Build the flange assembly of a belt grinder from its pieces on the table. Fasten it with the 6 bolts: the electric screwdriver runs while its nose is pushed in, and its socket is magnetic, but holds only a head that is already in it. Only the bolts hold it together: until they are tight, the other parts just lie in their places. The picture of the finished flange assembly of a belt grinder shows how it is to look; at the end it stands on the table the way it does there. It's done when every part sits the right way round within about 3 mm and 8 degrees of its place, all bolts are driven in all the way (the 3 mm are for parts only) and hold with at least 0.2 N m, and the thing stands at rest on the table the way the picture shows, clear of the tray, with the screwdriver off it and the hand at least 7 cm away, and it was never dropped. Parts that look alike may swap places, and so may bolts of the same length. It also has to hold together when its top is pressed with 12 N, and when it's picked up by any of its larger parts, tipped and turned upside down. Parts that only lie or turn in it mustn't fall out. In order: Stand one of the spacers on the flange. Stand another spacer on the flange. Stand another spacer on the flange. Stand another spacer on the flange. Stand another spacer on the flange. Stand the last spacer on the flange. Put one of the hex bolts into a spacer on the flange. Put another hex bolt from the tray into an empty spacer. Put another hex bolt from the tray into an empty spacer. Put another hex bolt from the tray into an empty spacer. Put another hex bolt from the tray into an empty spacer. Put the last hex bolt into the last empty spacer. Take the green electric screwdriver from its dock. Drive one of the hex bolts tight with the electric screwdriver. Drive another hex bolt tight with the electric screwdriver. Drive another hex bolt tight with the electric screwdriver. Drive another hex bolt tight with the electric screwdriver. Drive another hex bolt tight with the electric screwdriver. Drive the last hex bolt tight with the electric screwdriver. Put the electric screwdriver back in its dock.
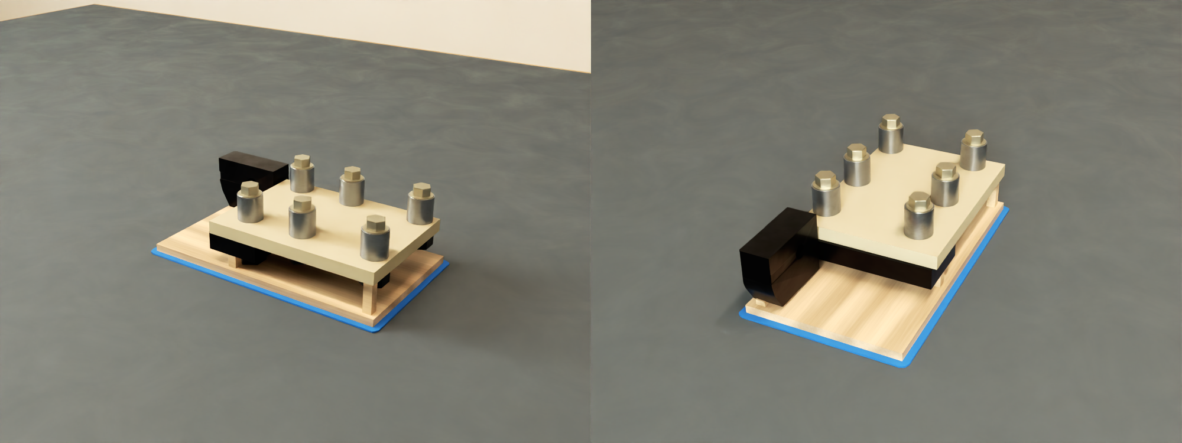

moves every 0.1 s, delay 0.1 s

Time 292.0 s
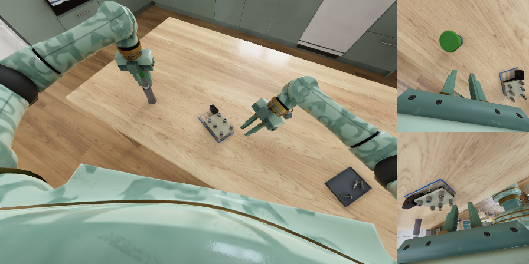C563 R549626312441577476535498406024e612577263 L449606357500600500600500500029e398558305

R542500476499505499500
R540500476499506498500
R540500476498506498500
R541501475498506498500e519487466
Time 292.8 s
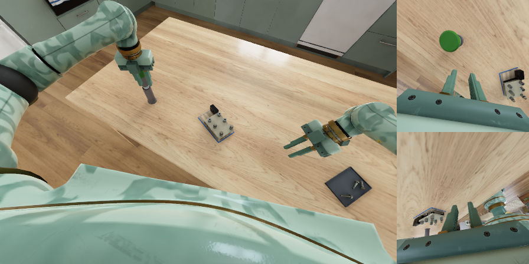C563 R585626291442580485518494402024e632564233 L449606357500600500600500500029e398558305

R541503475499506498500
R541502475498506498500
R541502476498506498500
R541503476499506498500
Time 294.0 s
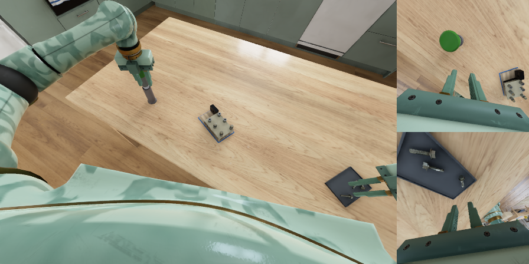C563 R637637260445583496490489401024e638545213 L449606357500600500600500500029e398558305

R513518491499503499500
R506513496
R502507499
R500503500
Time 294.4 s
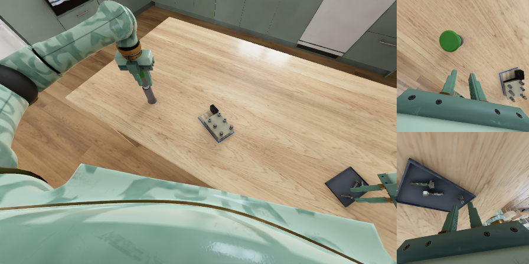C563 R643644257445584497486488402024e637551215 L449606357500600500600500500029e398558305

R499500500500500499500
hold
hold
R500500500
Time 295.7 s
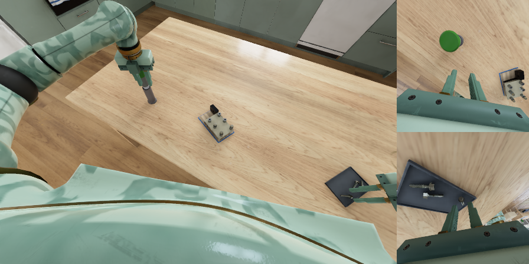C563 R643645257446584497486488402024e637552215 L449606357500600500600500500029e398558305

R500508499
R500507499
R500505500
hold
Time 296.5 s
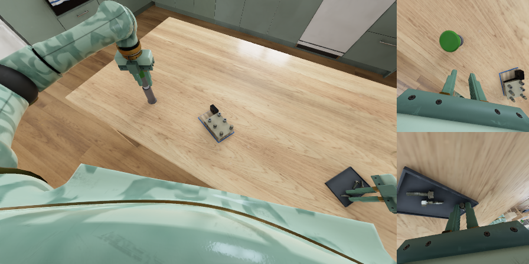C563 R643649256446584497486488402014e636556216 L449606357500600500600500500029e398558305

hold
R500499500500500500496
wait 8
R500500500500500500490
R499497500
R499493500500499499500
R494487503500497497500
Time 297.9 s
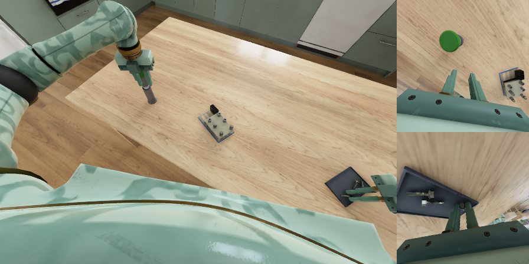C563 R643648257446584497486488402014e636555216 L449606357500600500600500500029e398558305

R486481508500495495500
R478480515500491492500
R471482521500488490500
R467485524501487489500
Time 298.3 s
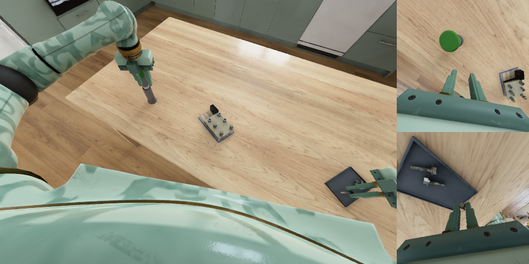C563 R637641260453588493494489401014e637547214 L449606357500600500600500500029e398558305

R467487526502487488500
R466489527502487488500
R465491527502487489500
R464492527503487488500
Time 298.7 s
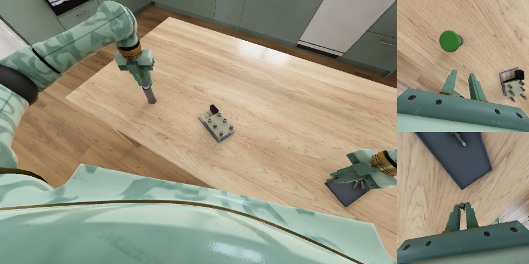C563 R623636272473595487512490401014e638547216 L449606357500600500600500500029e398558305

R464493527504486488500
R465494526505487489500
R465494526506487489500
R464495526506487489500
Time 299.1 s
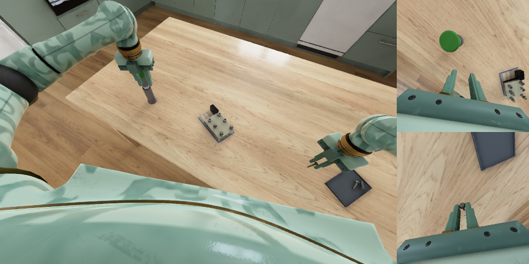C563 R607632284493599489530492405014e635557225 L449606357500600500600500500029e398558305

R463495526506486489500
R463495525507486489500
R461495525507487490500
R461496525508487490500
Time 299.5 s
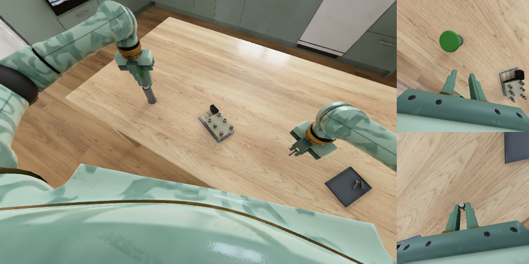C563 R591630295511599499548494413014e629569239 L449606357500600500600500500029e398558305

R463497526509487490500
R464497527509486491500
R462496528509486492500
R463497528510487492500
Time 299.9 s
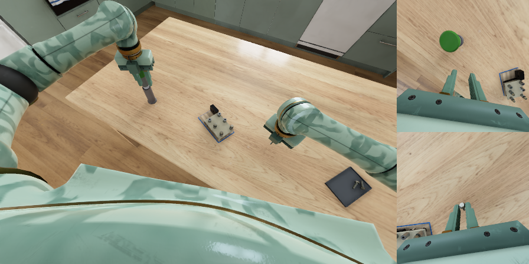C563 R574629307524596516565496424014e617577254 L449606357500600500600500500029e398558305

R464498528510487492500
R464497527511486493500
R464497526511486494500
R464498526511486495500
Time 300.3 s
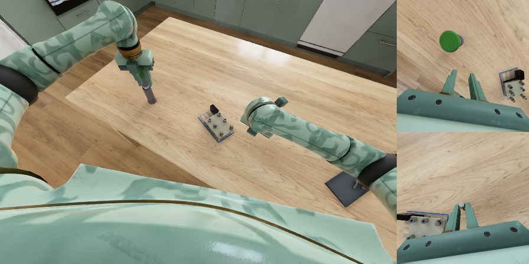C563 R558627320531588535578498438014e604582265 L449606357500600500600500500029e398558305

R464498526511487495500e476501517
R465499526512487495500
R466500526512486496500
R467501524511486497500e483495515
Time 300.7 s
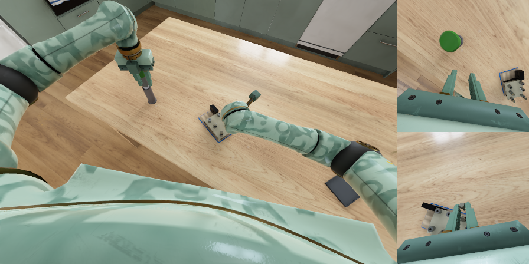C563 R542627332529578555589499454014e592584273 L449606357500600500600500500029e398558305

R469502522511487498500
R476505516508490499500
R484508509505494499500
R492508504503497500500
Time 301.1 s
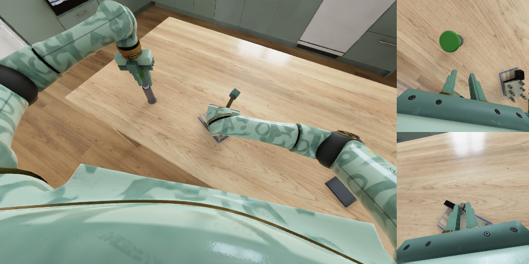C563 R528627342521567571596501471014e585582278 L449606357500600500600500500029e398557305

R498507501
R501505500
hold
hold
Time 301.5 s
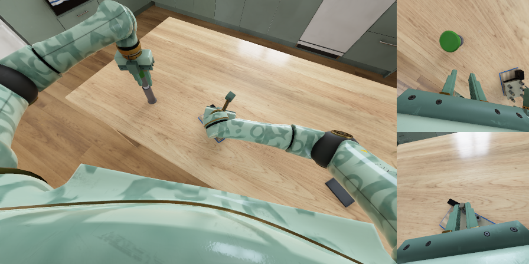C563 R526630343519565574597502474014e583583279 L449606357500600500600500500029e398557305

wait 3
R500499499500500499500
hold
hold
R500500500
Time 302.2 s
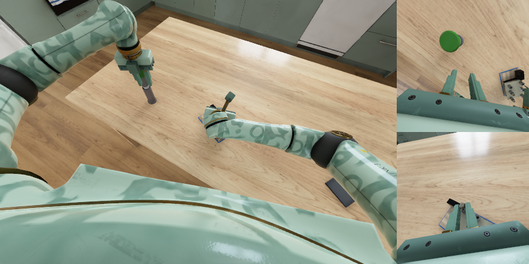C563 R526630343519565574597501474014e583583279 L449606357500600500600500500029e398557305

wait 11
R500502499e500497502
R500504499
R500504500
R500504500
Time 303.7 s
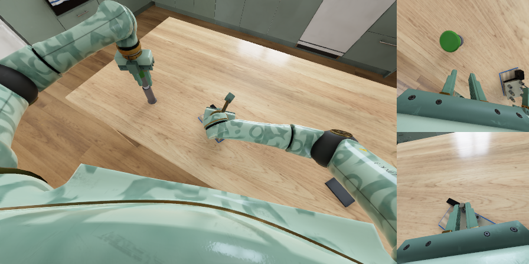C563 R526631343519565574597501474014e583582279 L449606357500600500600500500029e398558305

R500503500
R499503500
R499505499
R500499500
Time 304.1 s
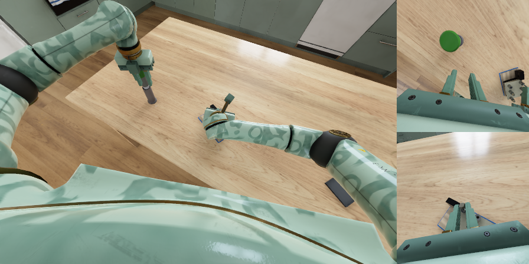C563 R526633344520565574596501474014e582583279 L449606357500600500600500500029e398558305

R500499499
hold
hold
hold
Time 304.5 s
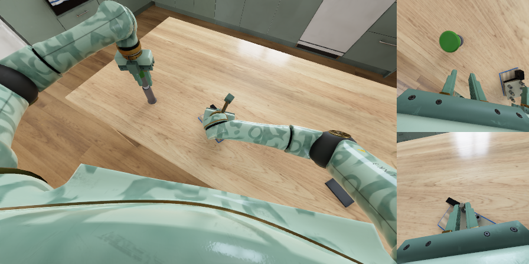C563 R526633343519565574597501474014e582583279 L449606357500600500600500500029e398557305

R500500500
hold
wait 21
R499499499
hold
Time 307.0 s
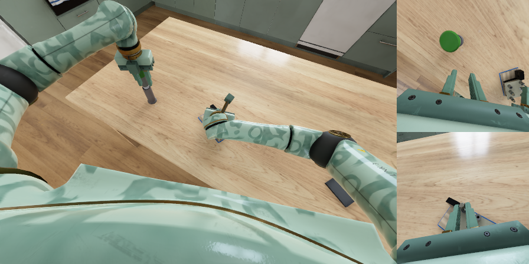C563 R526633343519565574597501474014e582583279 L449606357500600500600500500029e398558305

R499500499
R499501499
R499502499
R499504499
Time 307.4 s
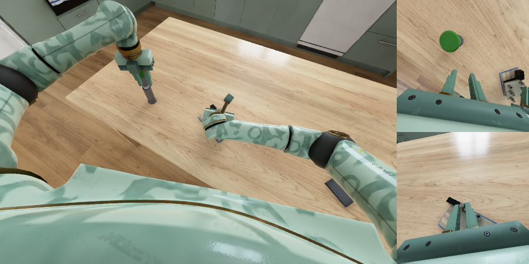C563 R526633343519565574596501474014e582583279 L449606357500600500600500500029e398558305

R500500500500500500500
R499500499
R500500500
hold
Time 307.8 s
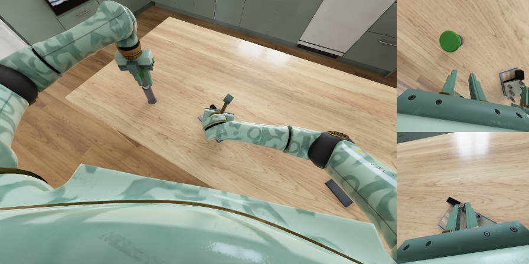C563 R526633343520564574596501474014e582583279 L449606357500600500600500500029e398558305

hold
hold
hold
hold
